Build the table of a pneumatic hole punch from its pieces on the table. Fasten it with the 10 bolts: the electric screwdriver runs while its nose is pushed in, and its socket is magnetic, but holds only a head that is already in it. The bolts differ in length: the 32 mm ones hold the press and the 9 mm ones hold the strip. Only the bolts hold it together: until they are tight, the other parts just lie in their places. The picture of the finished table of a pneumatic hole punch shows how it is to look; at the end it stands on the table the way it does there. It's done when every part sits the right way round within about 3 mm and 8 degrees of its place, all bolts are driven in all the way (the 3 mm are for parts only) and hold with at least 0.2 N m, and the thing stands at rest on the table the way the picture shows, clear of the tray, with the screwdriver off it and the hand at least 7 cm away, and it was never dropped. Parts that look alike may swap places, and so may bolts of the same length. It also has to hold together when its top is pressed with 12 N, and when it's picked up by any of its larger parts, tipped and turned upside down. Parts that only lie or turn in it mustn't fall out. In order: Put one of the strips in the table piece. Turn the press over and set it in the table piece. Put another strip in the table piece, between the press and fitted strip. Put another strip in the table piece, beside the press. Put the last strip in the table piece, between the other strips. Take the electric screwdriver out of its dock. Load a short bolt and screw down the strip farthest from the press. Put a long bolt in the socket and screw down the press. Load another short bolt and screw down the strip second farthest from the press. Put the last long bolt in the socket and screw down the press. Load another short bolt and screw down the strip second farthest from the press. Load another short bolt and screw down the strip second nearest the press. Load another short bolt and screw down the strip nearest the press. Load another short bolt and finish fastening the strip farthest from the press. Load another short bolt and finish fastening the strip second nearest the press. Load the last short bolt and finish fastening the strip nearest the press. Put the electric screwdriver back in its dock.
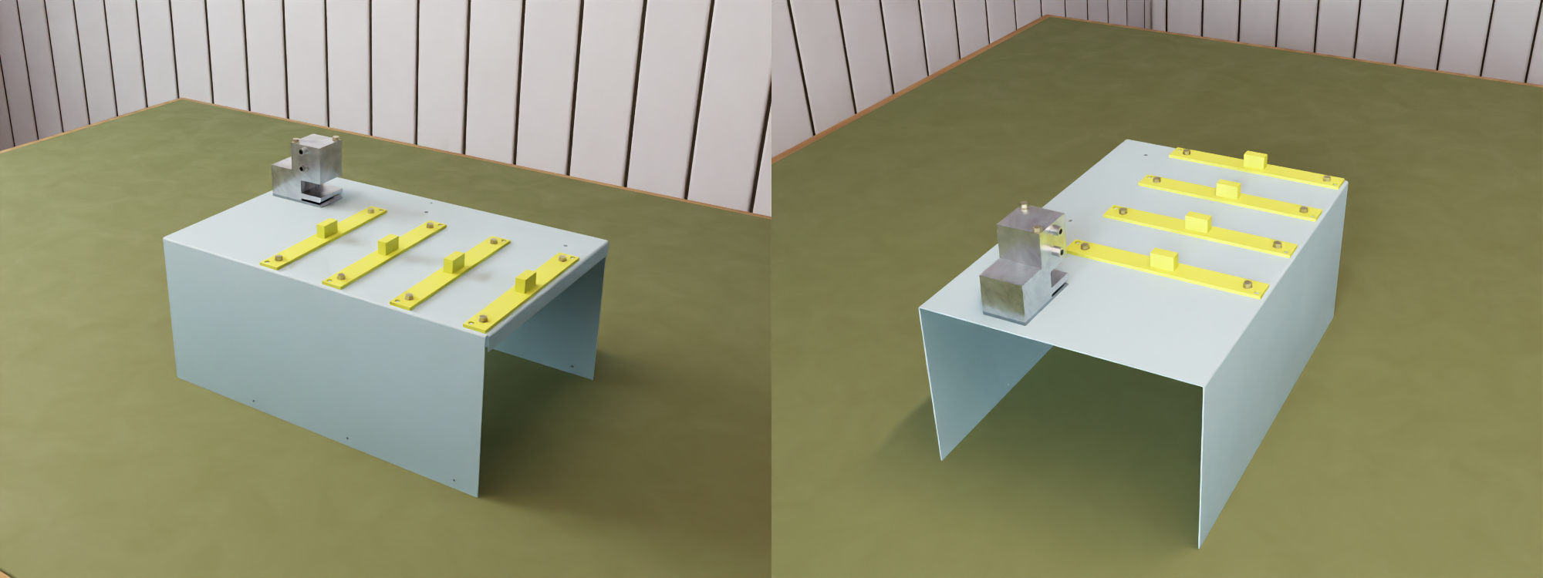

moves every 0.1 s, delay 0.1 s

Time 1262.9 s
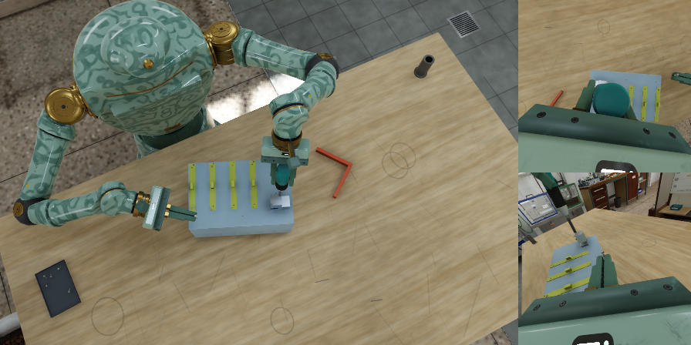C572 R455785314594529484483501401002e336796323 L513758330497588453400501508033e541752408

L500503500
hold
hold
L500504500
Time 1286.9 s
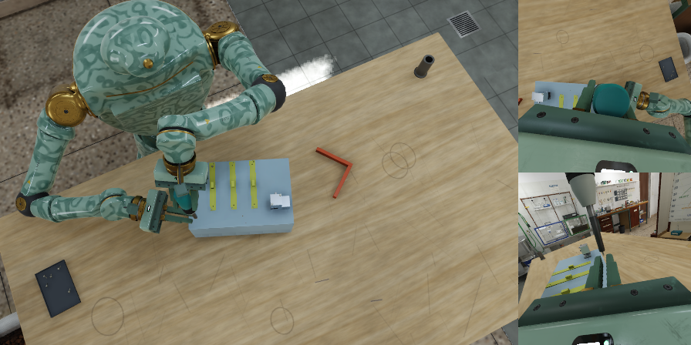C572 R452786314599504484484500401008e329805331 L455745312497588453400501508033e503732380

R460516492507501512505
R456518489508501515500e460452511 L500497502
R456518487509501516500 L501496503
R466514490508501513500 L502499504
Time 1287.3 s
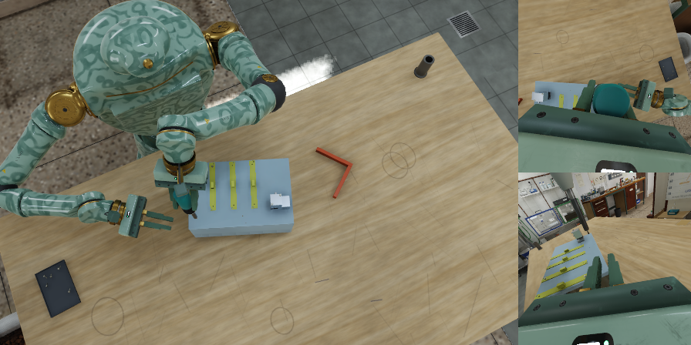C572 R435793310596522483481507402013e312788335 L455745312497588453400501508033e504732380

R476509494505501509500e488491511 L503503506
R482508496504501507500e494510510 L503506507
R482508495504501507500e496521510 L503506507
R478509494504501508503e496520511 L504507508
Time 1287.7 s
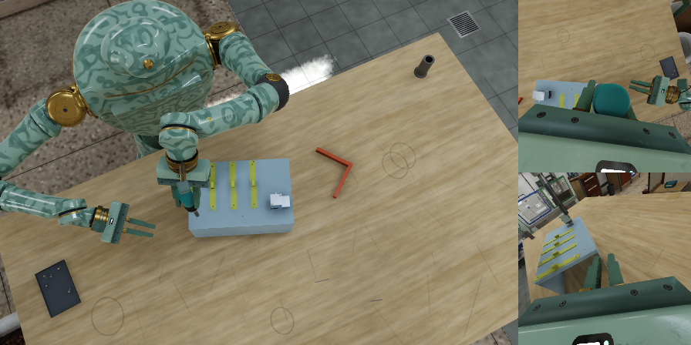C572 R423798306591537484478513403013e305783340 L456747314497588453400501508033e506733381

R467513491506502512500e492508513 L508513514
R457517489508503516495e488495514 L512519521
R453519487509504518500 L514523522
R452519486509504518500 L512523520
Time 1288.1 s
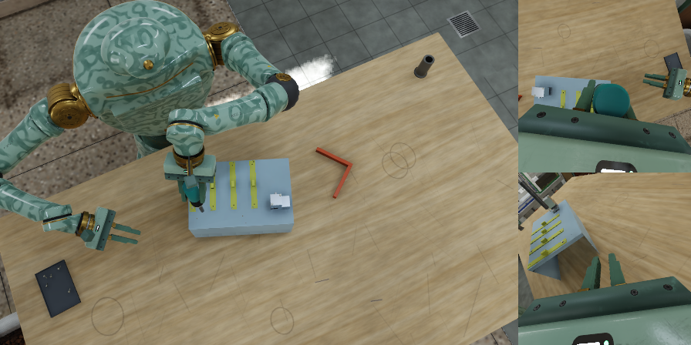C572 R409804303583554486472518406015e302786346 L459753319497588453400501508033e514737384

R452518487508504518500 L508521515
R451518489508505518500 L505516510
R449518490508506518500 L502510505
R448518489507506518500 L500505502e502507498
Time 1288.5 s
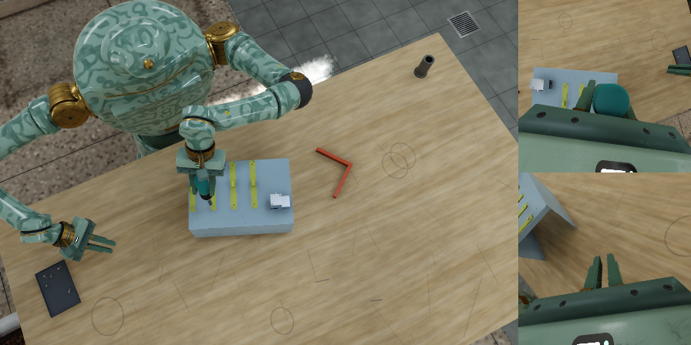C572 R389812297566575489461521410011e297774349 L463763325497588453400501508033e522742387

R448517488507506519500 L499502501
R449516488507506519500
R449515488506507519500
R448517488505507519500
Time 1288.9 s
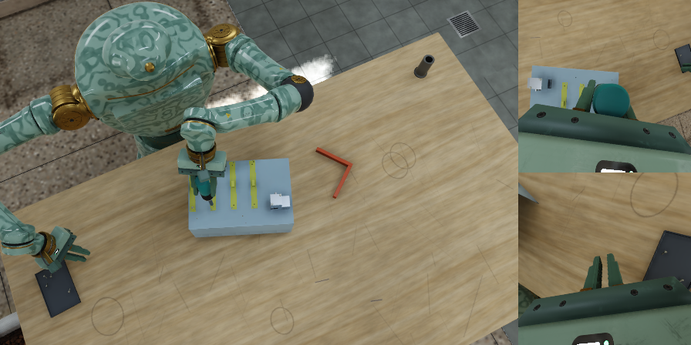C572 R367819292543590493449519416011e296769350 L463765325497588453400501508033e522744387

R449518489505507519500
R450518490504507518500
R454518489503507517500
R460519489503506515500 L500498502
